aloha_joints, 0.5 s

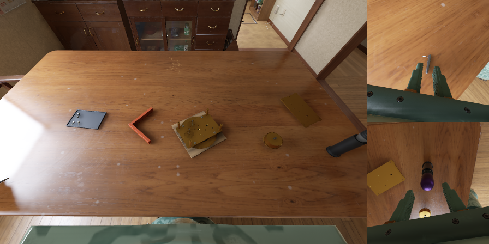R joints 84 91 -63 86 -134 125 -148, 392 -601 238, 0 1 -100, -99 -16 0, 56. L joints 1 52 54 48 124 -135 -60, 268 661 30, 40 -52 -76, -79 -61 0, 21. Torso joints 270. Base. Head 0 55. Camera 166 0 534, 57 0 -82, 0 -100 0
[0.022, 0.907, 0.947, 0.835, 2.165, -2.363, -1.047, 0.19, 1.464, 1.580, -1.100, 1.501, -2.337, 2.184, -2.578, 0.51, 0.270, 0.000, 0.000, 0.000, -0.001, 0.961]

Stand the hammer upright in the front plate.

[0.093, 0.920, 0.931, 0.691, 2.150, -2.359, -1.139, 0.13, 1.464, 1.580, -1.100, 1.502, -2.338, 2.185, -2.576, 0.51, 0.270, 0.000, 0.000, 0.000, -0.001, 0.960]
